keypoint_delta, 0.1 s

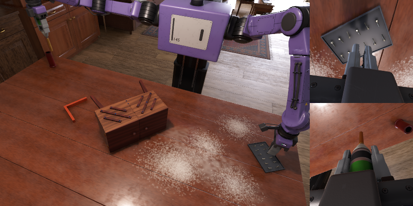R -585 447 1031, 0 100 0, -81 0 59, 37. L 533 717 469, 2 100 0, -44 1 -90, 10. Base. Camera 785, 2 69 73, 100 -3 0

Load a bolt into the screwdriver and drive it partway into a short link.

R500499500492499506509499494 L496509498512500498492500504 B500500500
